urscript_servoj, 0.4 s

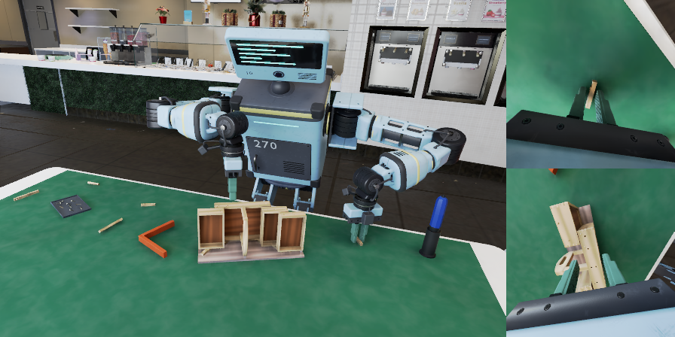R joints 127 20 -88 96 96 -92 -39, 500 -45 939, 2 1 -100, -90 -43 -2, 44. L joints 108 79 -100 133 73 -76 85, 349 342 772, 0 0 -100, -47 88 0, 19. Torso joints 358. Base. Camera 1344 276 1386, -89 -27 -38, -30 95 3
servoj([2.2159, 0.3525, -1.5388, 1.6742, 1.6722, -1.6085, -0.6834]) # right
rq_move(153) # right
servoj([1.8936, 1.3749, -1.7477, 2.3207, 1.2739, -1.3231, 1.4801]) # left
rq_move(212) # left
set_torso([0.358])
set_base([0.000, 0.000, 0.0000])

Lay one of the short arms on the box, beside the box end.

rq_move(235) # left
